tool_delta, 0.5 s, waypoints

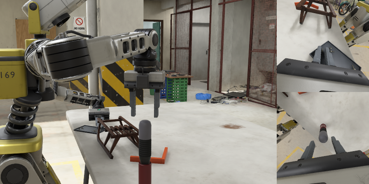R 18 198 841, 0 100 0, 98 0 -19, 56. L -198 425 1489, 17 47 -87, -98 0 -19, 13. Base. Camera 447, 0 16 99, 100 0 0

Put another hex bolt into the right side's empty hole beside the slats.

L496500505500500500498
